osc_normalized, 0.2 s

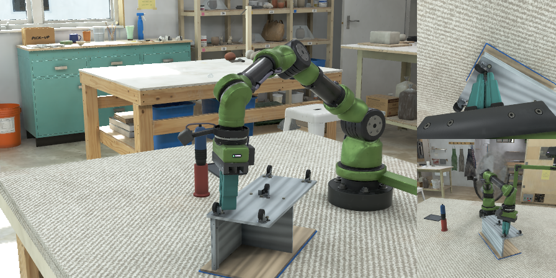R 520 184 145, 5 -2 -100, -27 -96 1, 6. Camera 1087 1149 540, -46 -85 -23, -88 48 -2

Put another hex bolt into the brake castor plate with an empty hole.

[-0.001, -0.001, -0.007, 0.000, 0.000, 0.000, 1.00]
